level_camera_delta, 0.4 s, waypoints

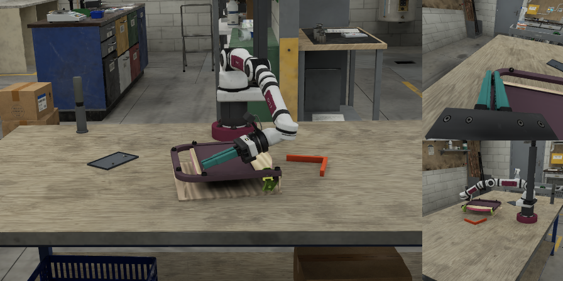R -28 532 1509, -92 30 -24, -26 0 97, 6. Camera 635, -1 29 96, 100 3 0

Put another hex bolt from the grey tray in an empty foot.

R500502500500500500494
